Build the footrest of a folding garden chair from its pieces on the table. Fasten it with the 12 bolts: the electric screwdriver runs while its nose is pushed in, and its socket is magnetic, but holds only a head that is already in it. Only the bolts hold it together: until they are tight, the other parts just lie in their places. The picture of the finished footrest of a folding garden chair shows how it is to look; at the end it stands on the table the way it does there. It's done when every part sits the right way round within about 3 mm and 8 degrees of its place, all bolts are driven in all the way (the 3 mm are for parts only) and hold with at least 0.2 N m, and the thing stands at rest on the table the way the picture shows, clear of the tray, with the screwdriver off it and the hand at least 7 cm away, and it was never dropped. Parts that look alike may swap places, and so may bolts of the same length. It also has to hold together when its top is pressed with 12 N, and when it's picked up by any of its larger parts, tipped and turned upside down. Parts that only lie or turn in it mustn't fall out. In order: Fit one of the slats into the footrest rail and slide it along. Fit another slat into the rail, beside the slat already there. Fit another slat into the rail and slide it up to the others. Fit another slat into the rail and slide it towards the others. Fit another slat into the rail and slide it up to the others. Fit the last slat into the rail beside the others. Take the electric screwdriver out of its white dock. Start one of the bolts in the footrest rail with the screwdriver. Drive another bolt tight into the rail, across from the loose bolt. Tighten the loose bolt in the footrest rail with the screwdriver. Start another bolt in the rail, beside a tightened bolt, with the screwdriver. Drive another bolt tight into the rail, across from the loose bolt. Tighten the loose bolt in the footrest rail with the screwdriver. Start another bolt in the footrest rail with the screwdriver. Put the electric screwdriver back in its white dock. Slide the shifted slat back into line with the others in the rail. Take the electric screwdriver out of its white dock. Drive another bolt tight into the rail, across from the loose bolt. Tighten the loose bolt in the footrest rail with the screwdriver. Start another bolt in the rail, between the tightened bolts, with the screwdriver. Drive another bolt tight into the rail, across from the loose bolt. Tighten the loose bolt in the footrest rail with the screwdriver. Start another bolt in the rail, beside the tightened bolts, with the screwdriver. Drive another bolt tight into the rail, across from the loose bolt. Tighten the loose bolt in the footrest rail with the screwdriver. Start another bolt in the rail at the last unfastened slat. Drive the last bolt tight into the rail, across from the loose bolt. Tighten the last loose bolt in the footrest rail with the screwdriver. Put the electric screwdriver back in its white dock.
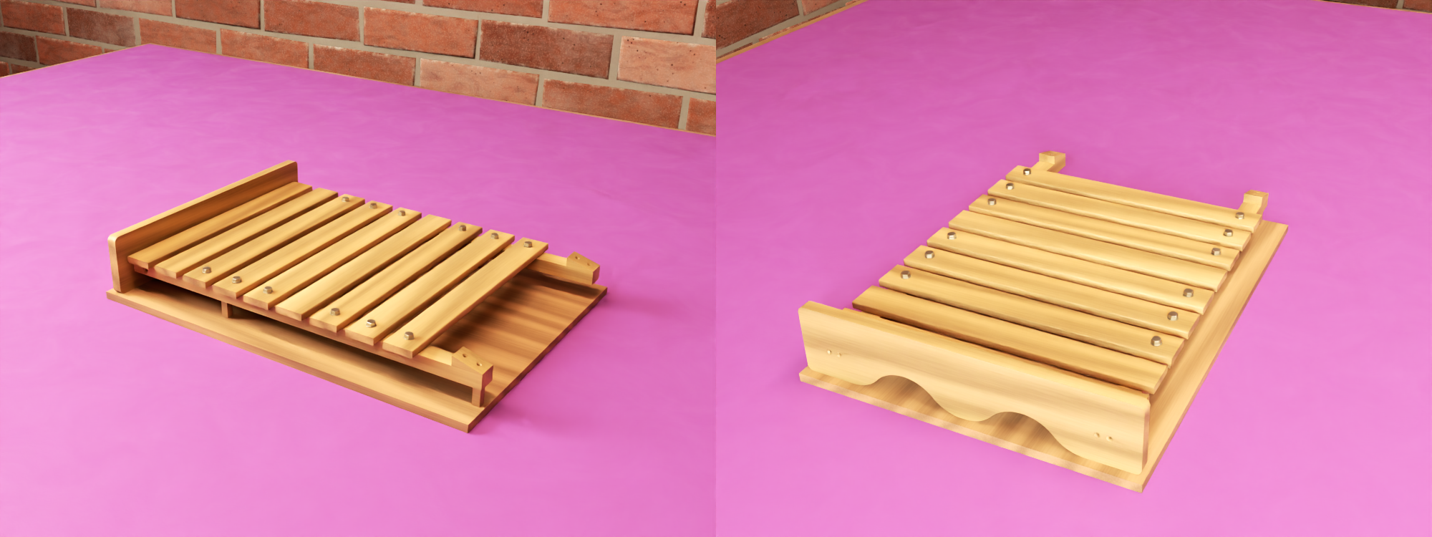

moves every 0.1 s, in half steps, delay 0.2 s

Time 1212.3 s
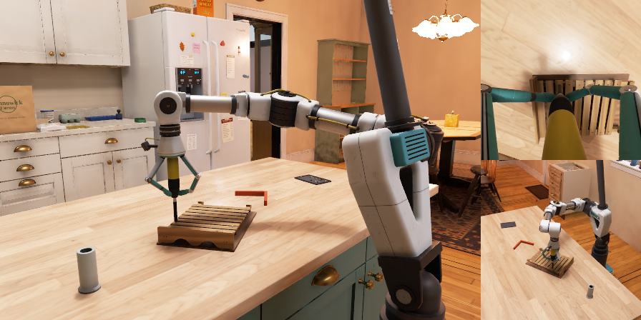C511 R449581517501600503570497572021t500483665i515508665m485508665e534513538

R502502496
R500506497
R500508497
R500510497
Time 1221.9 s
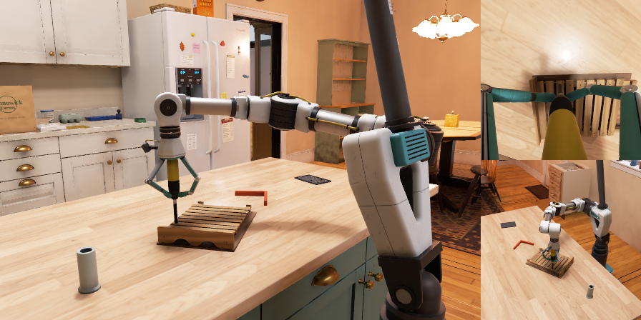C511 R449582516501600503571497570021t500483665i515508665m486507665e533516539

R500506497500502500500
R500508497i475491483
hold
hold
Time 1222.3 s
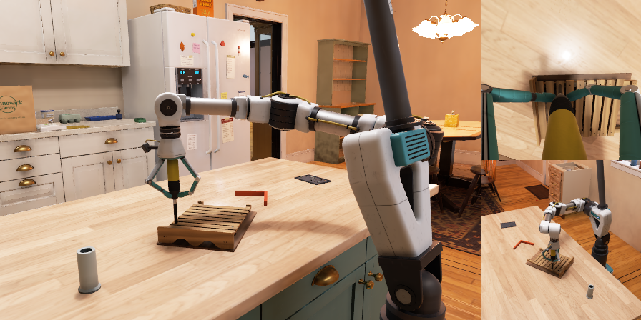C511 R449583516501600503571497570021t500483665i515508665m486507665e533516539

R500504497500502500500
hold
R500498497500500500500i473493483
hold
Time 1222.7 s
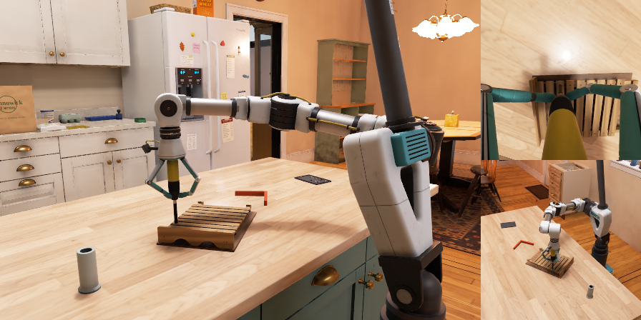C511 R449583516501600502571498570021t500483665i516508665m486508665e533516539

hold
R500500497
Rt500519488
hold
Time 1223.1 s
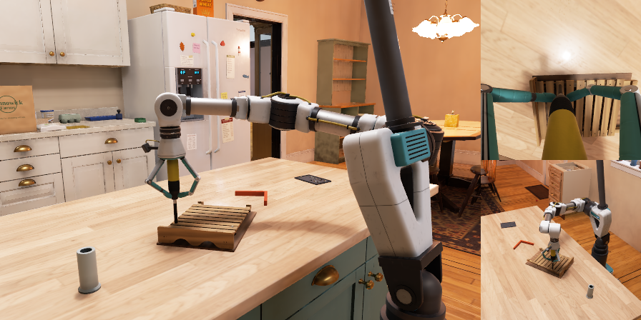C511 R449583516501600503571498570021t500484665i515509665m485507665e533516539

hold
R502498496i475490483m524482479
hold
hold
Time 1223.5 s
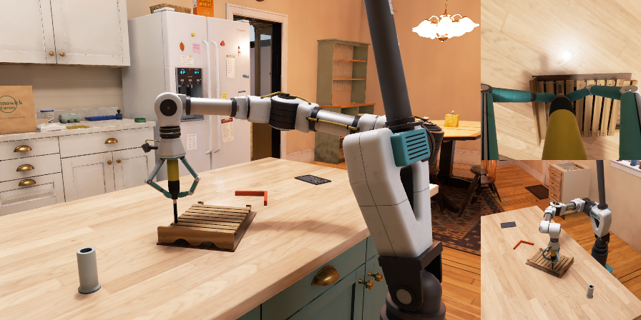C511 R449582516501600502571498570021t500483665i515509665m485507665e533516539

hold
hold
R500498497
hold
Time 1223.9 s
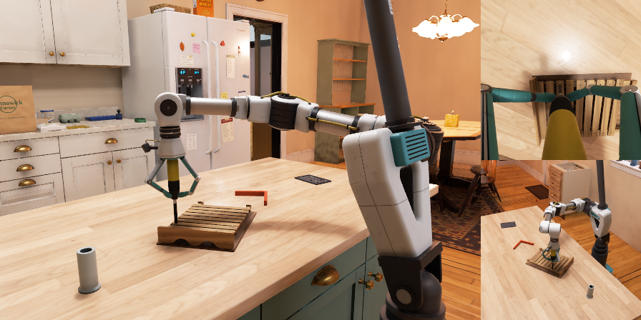C511 R449582516501600503571497570021t500483665i515509665m485507665e533516539

hold
hold
hold
hold
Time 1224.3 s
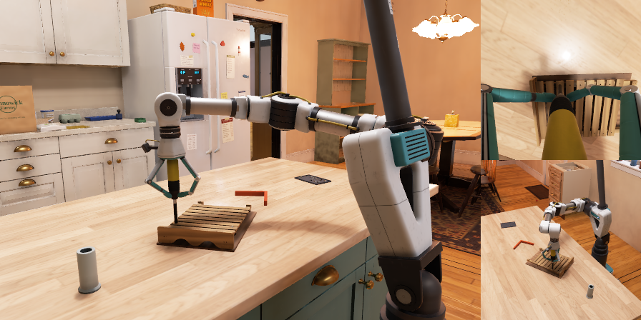C511 R449582516501600503571497570021t500483665i515509665m485507665e533516539

Rm525483479
hold
hold
hold
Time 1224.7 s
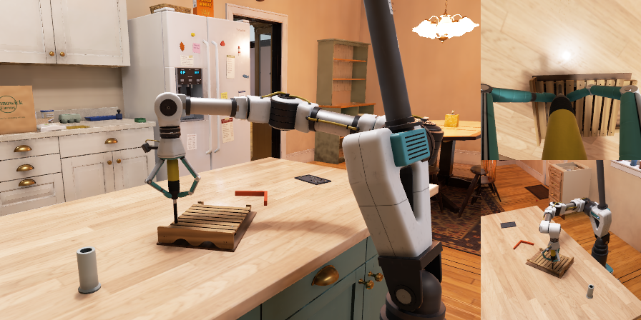C511 R449582516501600502571498570021t500483665i515509665m485507665e533516539

hold
hold
hold
hold
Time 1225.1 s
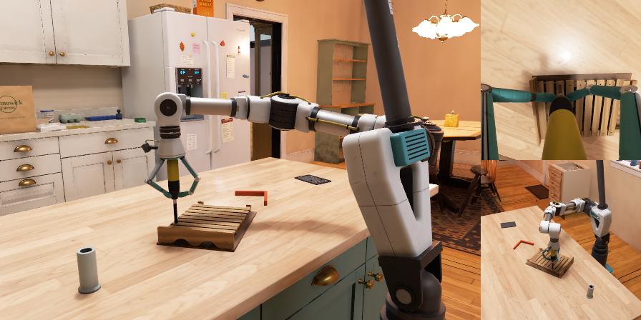C511 R449582516501600502571498570021t500483665i515509665m485507665e533516539

Ri475489482
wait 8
Rm525484479
hold
hold
Ri474489482
hold
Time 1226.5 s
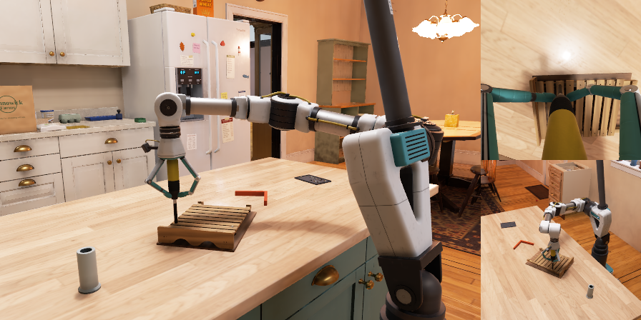C511 R449582516501600502571498570021t500484666i515508665m486508665e533516539

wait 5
Rt500519489
hold
hold
R502498496501500502500
R506498489508500506500
R510498484516500510500
R511498479520500514500
R511498479523500514500
R514500480522500516500
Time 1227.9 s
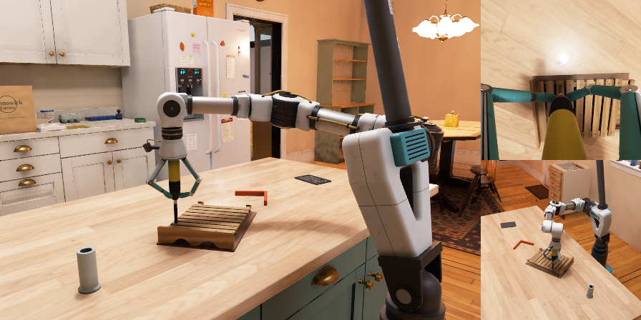C511 R449582515496599510571496570021t500484666i515508665m486508665e535513540

R514500480522500516500
R511502479522500516500
R511504479522500513500
R511504479522500513500
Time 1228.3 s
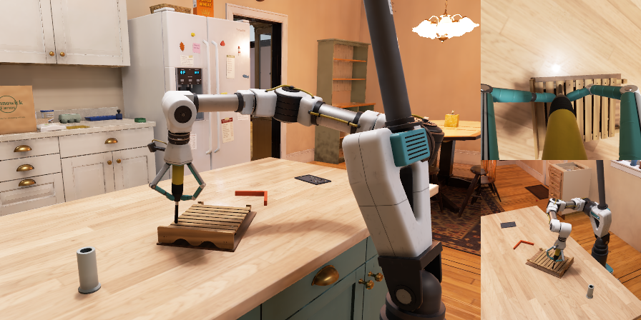C511 R451583513487597522572493569021t500484666i515508665m486508665e537509541

R513506481523500514500
R513506481522500516500
R511504482520500514500
R507500486
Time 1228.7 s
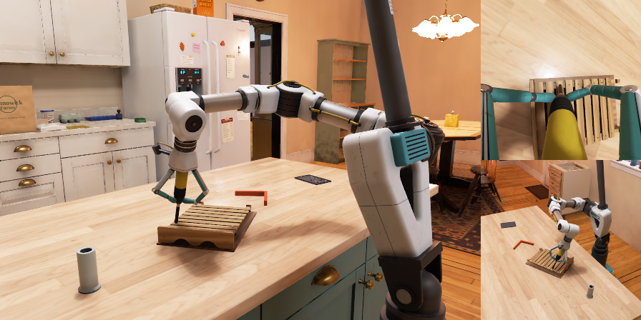C511 R452583511479591535572490568021t500483666i515508665m486508665e537505539

R505492490
R508486493
R512480492
R518476490t500519488m525485479
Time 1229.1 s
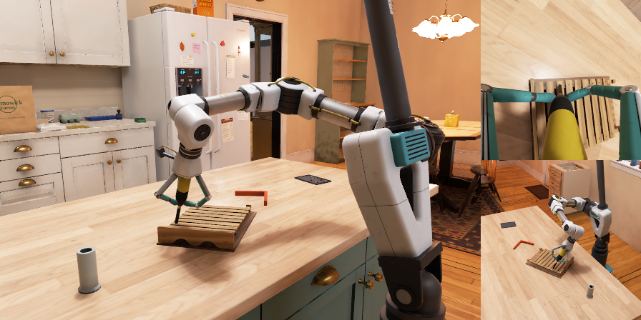C511 R453583510476588540573489568021t500483666i515508665m485507665e537503538

R519478491
R515484492
hold
hold
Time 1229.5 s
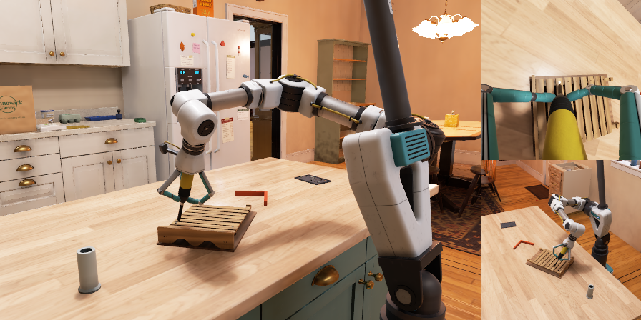C511 R455580509476588540573489568021t500483666i515509665m485508665e538501539

hold
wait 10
Rm526486480
hold
Ri474488482
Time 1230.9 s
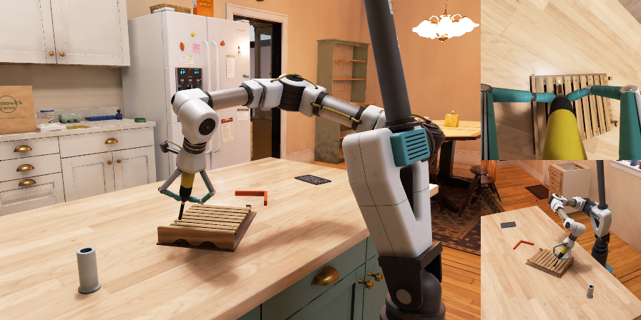C511 R456580509476588540573489568021t500484666i515509665m485508665e538501538

hold
Rm525484479
hold
hold
Ri474489482
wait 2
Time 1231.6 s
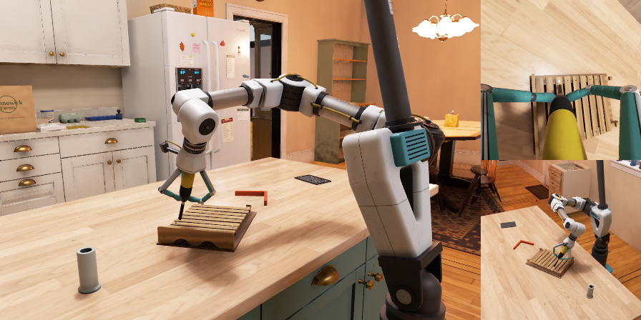C511 R456580509476588540573489568021t500483666i515508665m486509665e538501538

hold
R503492497499502498500
R510482496493510501500m524484479
R521470497484518500500
R543458497476532500500
R564452497469542498500
R587456493465550496500
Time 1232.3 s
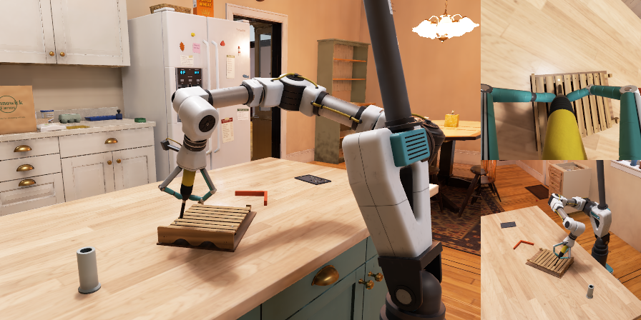C511 R457578509477590538576492565021t500483666i515509665m486509665e539500540

R601466491463552495500
R613480489464554492500
R611492490464556489500
R598506493467554487500m524483479
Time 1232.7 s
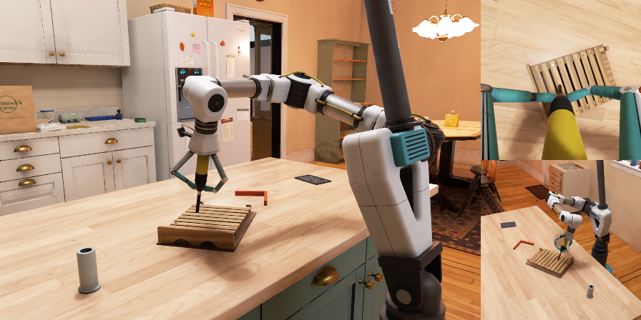C511 R470572507486596525590502543021t500483666i515509665m486509665e546500548

R578518495471550485500
R553522496478540487500
R533518495484528490500
R517510495492516494500
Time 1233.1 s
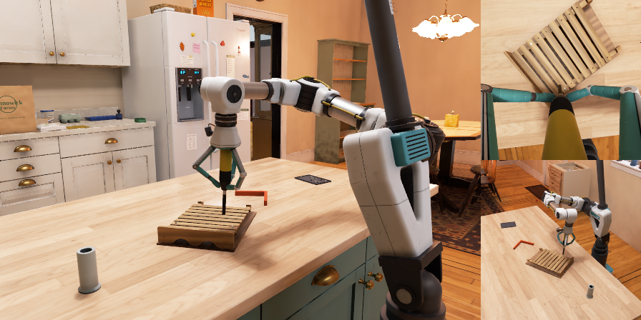C511 R489574505498600507599501510021t500483666i514509665m486508665e556505561

hold
hold
hold
hold
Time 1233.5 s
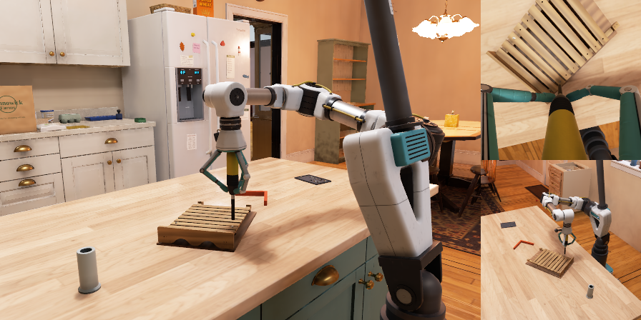C511 R493576504502600501600498500021t500483666i514509665m486508665e557507562

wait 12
Ri475488483
hold
hold
R502500493505500503500
R503504492511500506500
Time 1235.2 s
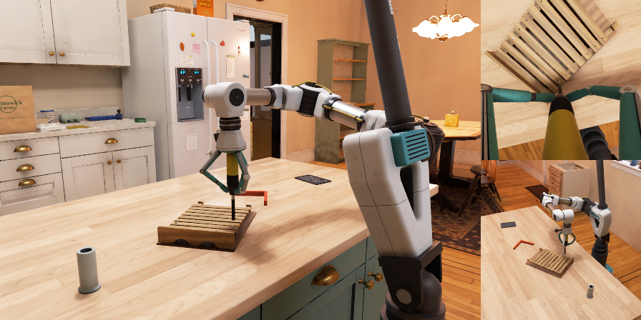C511 R493576504502600501600498500021t500483666i514508665m486508665e557507562

R505508488515500508500e498480491
R508508488516502510500
R506510489516502510500
R506510489514502509500
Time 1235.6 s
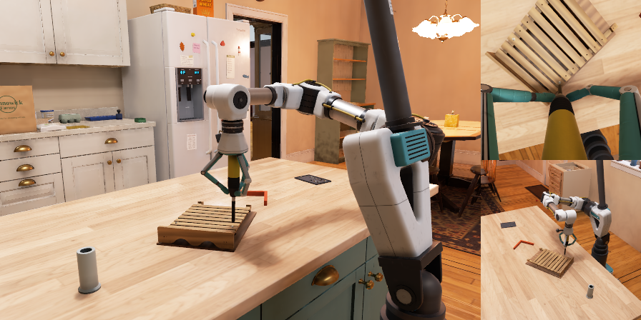C511 R493577504499600507600501500021t500483666i514508665m486508665e556506561

R506510489512500508500
R505508490511500506500
R503506492
R500504494504500502500
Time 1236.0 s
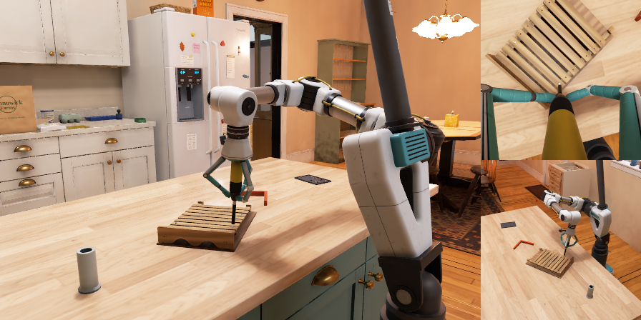C511 R494580503494599515600507500021t500483666i514508665m486508665e555502559

R500504497
hold
R500498497
hold
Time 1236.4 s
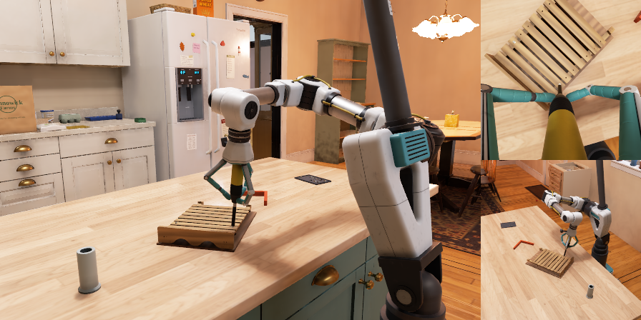C511 R494581503492598518600508500021t500483666i514508665m486508665e554502558

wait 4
R499498498
R498498501
hold
R498498501
R498498501
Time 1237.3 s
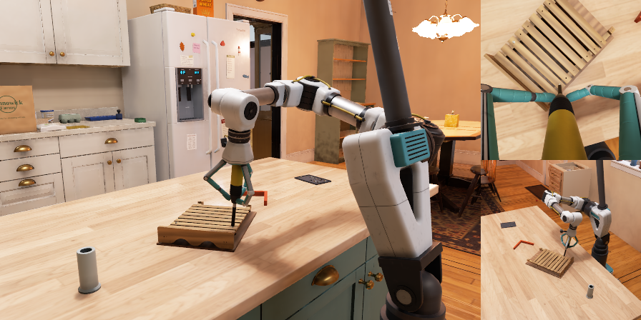C511 R493581503492598518600508500021t500483666i514508665m486508665e554502558

R497498503497500500500
R495496504490500495500
R494496508485500492500i476487483
R492496509484500490500
